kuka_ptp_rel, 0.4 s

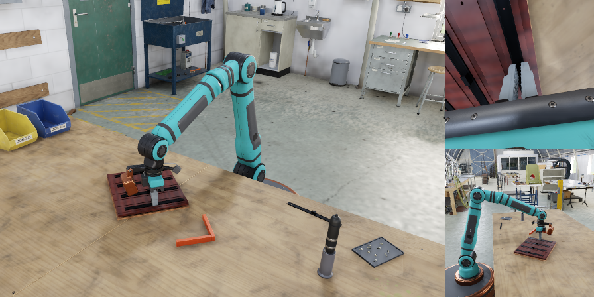R joints 4 11 105 -1 64 32, 731 -49 38, -1 -1 -100, 58 81 -2, 7. Base. Camera 1670 808 858, -77 -47 -43, -54 84 5

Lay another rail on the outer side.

PTP_REL {A1 0.01, A2 0.04, A3 -0.08, A4 -0.02, A5 0.04, A6 -0.09}
GRIP(23.8)
